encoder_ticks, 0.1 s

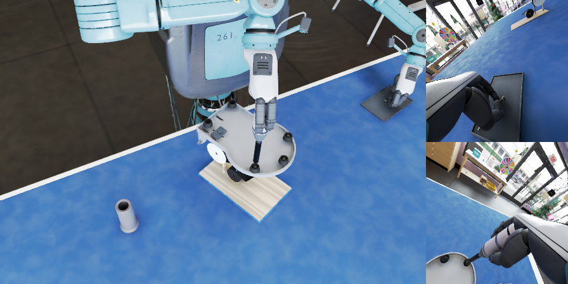R joints 131 31 -99 110 80 -98 105, 507 -143 366, 5 0 -100, 86 -50 4, 27, tips 8 28 123, 25 68 125, 6 71 125. L joints -13 57 15 90 95 -65 -55, 358 456 2, -11 -14 -98, -78 63 0, 0, tips 18 -40 105, 19 -54 107, 7 -45 63. Torso joints 271. Base. Camera 963 -477 980, -56 28 -78, 44 90 0
3536,2397,924,3302,2958,931,3246,27,8,28,123,25,68,125,6,71,125,1900,2694,2217,3074,3133,1313,1426,0,18,-40,105,19,-54,107,7,-45,63,271,0,0,2048

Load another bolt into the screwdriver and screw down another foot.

3537,2397,924,3300,2959,930,3245,12,11,44,119,23,61,123,6,62,122,1888,2701,2232,3086,3137,1308,1436,0,18,-42,104,19,-52,106,7,-44,63,272,0,0,2048
